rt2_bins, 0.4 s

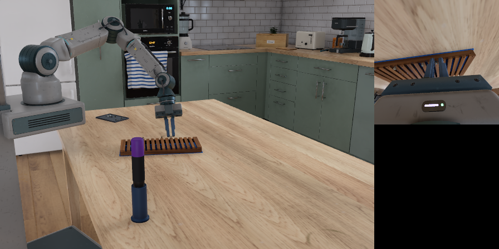R 450 -310 38, -21 -38 -90, 79 -61 7, 10. Base. Camera -593 -1488 513, 67 69 -27, 72 -69 0

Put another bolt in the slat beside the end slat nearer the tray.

0 130 151 151 140 119 136 232 128 128 128
